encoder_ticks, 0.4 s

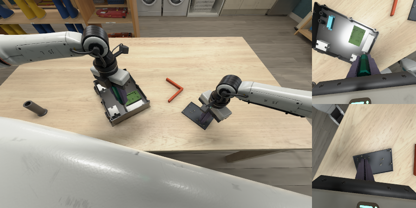R joints 77 34 -103 96 -103 71 -66, 446 -153 15, 0 0 -100, 76 65 0, 2. L joints 82 58 -89 118 -96 87 48, 396 242 139, 0 -1 -100, -21 -98 1, 29. Torso joints 373. Base. Camera 138 17 569, 53 13 -84, 24 -97 0
2929,2439,873,3140,876,2858,1302,2,2983,2710,1040,3396,954,3038,2597,29,373,0,0,2048

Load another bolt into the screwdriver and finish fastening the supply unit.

2929,2439,873,3140,876,2858,1302,0,2985,2709,1040,3397,952,3041,2599,0,373,0,0,2048
